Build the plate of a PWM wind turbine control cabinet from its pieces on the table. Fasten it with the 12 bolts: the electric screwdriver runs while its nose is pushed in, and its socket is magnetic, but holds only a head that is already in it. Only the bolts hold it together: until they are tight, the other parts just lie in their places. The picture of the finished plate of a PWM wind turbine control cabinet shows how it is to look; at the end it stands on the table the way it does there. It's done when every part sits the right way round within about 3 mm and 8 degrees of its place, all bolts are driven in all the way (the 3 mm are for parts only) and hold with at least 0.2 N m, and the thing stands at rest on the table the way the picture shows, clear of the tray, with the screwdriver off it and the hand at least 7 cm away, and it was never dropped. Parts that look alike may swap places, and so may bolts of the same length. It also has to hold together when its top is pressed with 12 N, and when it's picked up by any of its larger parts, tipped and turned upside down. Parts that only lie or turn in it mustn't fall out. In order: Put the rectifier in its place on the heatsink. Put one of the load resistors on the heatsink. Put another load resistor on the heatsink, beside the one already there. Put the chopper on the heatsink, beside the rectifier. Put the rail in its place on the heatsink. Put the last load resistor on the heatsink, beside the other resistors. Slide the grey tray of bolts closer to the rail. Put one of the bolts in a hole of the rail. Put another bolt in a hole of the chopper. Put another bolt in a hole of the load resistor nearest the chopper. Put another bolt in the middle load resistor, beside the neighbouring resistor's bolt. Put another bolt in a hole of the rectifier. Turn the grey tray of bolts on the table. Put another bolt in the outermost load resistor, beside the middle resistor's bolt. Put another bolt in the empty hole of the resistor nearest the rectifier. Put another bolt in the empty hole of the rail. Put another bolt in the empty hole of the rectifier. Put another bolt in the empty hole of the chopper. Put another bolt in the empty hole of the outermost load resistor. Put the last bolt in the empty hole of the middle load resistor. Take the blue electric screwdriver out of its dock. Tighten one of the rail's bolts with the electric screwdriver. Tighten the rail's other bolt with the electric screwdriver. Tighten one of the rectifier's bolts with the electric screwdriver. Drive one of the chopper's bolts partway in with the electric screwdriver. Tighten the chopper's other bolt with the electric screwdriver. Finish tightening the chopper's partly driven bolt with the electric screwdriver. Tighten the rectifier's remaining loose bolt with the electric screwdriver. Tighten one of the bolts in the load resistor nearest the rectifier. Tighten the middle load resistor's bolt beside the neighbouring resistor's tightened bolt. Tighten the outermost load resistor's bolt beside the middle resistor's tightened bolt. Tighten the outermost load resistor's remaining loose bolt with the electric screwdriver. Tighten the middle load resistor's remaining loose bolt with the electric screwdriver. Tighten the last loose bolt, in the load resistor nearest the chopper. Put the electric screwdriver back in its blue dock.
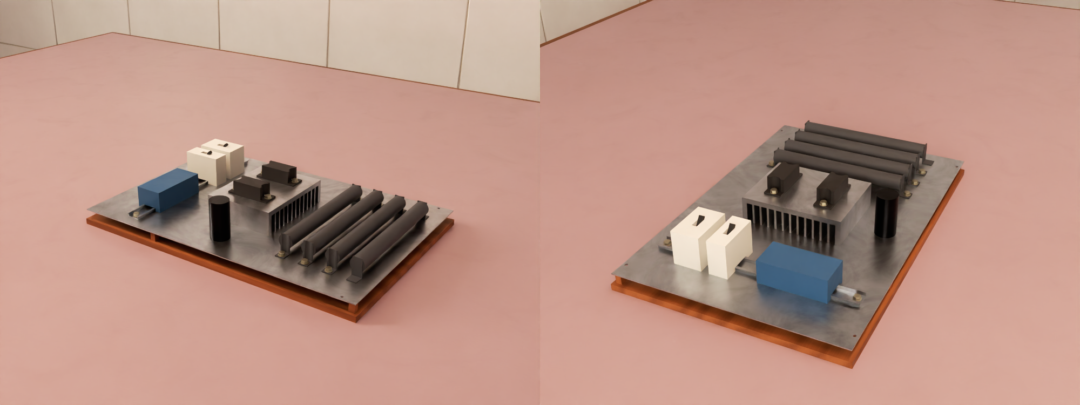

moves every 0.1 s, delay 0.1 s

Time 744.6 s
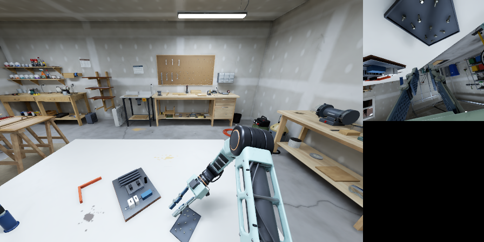C521 R493651347423549459549503413028e551545328

R527522496493500509500
R519520497495500506500
R511516499497500503500
R505510500499500502500
